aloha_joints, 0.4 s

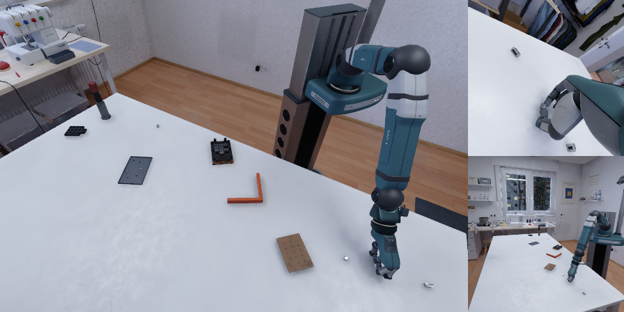R joints 28 61 89 -7 -6, 632 -286 1, -2 -6 -100, 92 -39 1, 1, tips 18 34 106, 19 56 108, 7 44 66. Torso joints 641. Base. Camera 709 -822 780, -63 31 -71, 43 90 2
[0.481, 1.062, 1.552, -0.128, -0.101, 0.01, 0.018, 0.034, 0.106, 0.019, 0.056, 0.108, 0.007, 0.044, 0.066, 0.641, 0.000, 0.000, 0.000]

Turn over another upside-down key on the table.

[0.493, 1.063, 1.573, -0.158, 0.172, 0.00, 0.017, 0.036, 0.105, 0.019, 0.053, 0.107, 0.007, 0.044, 0.067, 0.641, 0.000, 0.000, 0.000]
